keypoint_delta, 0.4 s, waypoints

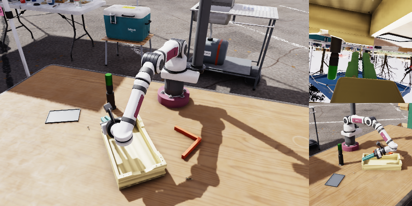R -194 600 763, -43 38 82, -88 4 -47, 6. Camera 688, 1 56 83, 100 -2 0

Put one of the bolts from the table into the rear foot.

R499504500497499498505499502
